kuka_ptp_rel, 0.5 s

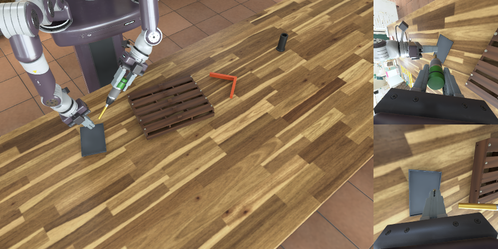R joints 23 77 -20 129 -98 -21 73, 352 -227 73, 0 38 -93, -1 93 38, 2. L joints -22 8 70 85 99 40 -75, 353 -79 213, 7 -71 -71, 10 71 -70, 33. Torso joints 797. Base. Camera 1205 -315 1022, -54 34 -77, 52 85 1

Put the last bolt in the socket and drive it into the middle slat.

R: PTP_REL {A1 4.33, A2 -0.45, A3 4.62, A4 -5.34, A5 -5.01, A6 -9.59, A7 50.63}
R: GRIP(0.0)
L: GRIP(0.0)
